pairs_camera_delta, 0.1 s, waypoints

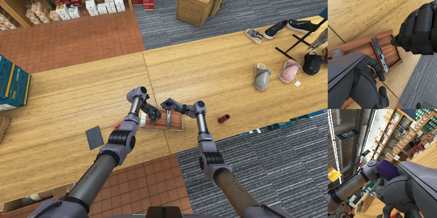R -21 -1 725, -89 39 -23, -44 -87 21, 0, tips 35 64 103, 21 39 66, 5 38 66, -11 33 62, -26 31 59. L -41 77 800, 44 89 -13, -45 9 -89, 3, tips 15 -34 108, 22 -60 109, 5 -43 74, -11 -40 66, -27 -38 60. Base. Head 0 69. Camera 1645, 0 -36 -93

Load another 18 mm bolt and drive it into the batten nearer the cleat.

R: position x=+2 y=+2 z=+4 rotation rx=+0.2 ry=-0.3 rz=-0.1 thumb thumb_x=+0 thumb_y=+2 thumb_z=-1 index index_x=+1 index_y=+6 index_z=-7 middle middle_x=+1 middle_y=+9 middle_z=-9 ring ring_x=+0 ring_y=+8 ring_z=-10 little little_x=-2 little_y=+10 little_z=-12 | L: position x=+0 y=+0 z=+0 rotation rx=+0.1 ry=+0.1 rz=+0.0 grip=+1 thumb thumb_x=+0 thumb_y=+1 thumb_z=+0 index index_x=-1 index_y=+0 index_z=+0 middle middle_x=+0 middle_y=+0 middle_z=+0 ring ring_x=+0 ring_y=+0 ring_z=+0 little little_x=+0 little_y=+0 little_z=-1 | base forward=+0 left=+0 turn_left=+0.0 | head pan=+0.3 tilt=+0.0
